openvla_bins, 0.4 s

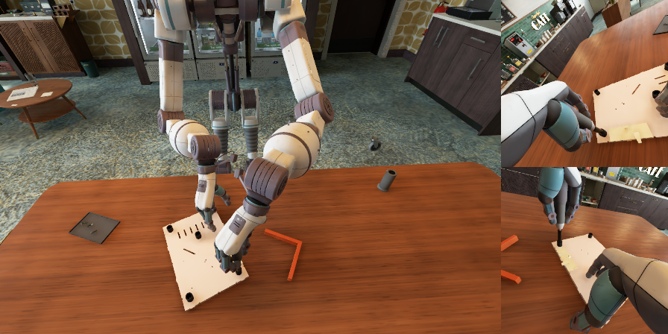R -109 172 814, 31 69 66, -41 72 -56, 61, tips 21 2 153, 21 113 155, 8 54 93. L -35 245 624, 10 75 66, 68 -54 51, 18, tips 21 -38 152, 33 -80 154, 8 -74 154. Base. Camera 1487, -2 -73 -68

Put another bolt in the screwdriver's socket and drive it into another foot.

128 128 128 128 128 128 131 128 128 128 128 128 128 128 128 128 128 128 128 128 128 128 7 128 128 128 128 128 128 128 128 128 128 128 128
